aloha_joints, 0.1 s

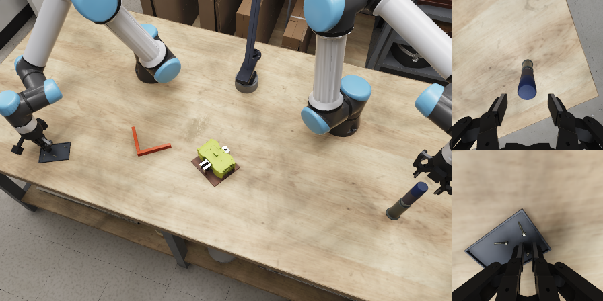R joints -36 23 114 137 90 152, 572 -628 28, 0 0 -100, -14 -99 0, 12. L joints -56 -12 113 100 90 -86, 392 670 266, 0 0 -100, 50 87 0, 62. Camera 1011 281 1221, -47 -18 -86, -34 94 -1
[-0.974, -0.215, 1.968, 1.747, 1.569, -1.499, 0.73, -0.629, 0.404, 1.982, 2.385, 1.575, 2.651, 0.14]

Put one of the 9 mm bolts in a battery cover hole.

[-0.974, -0.215, 1.968, 1.747, 1.569, -1.499, 0.73, -0.629, 0.406, 1.982, 2.387, 1.575, 2.651, 0.10]
